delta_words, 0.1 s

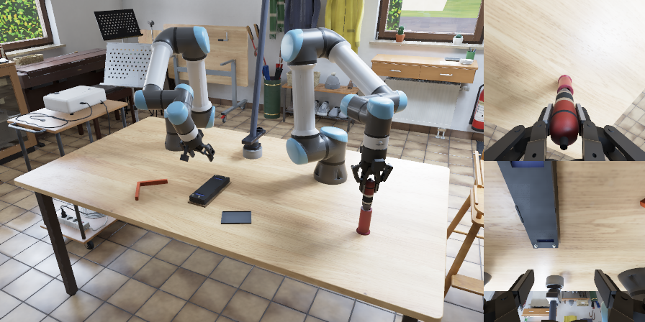R -184 673 1430, 23 87 44, -89 0 46, 85. L 412 633 1087, 0 100 0, 100 0 5, 34. Camera 819, -1 44 90, 100 2 0

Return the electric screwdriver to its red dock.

R right 0 tipaway 0 L right 1 down 5 tipaway 0 close 10
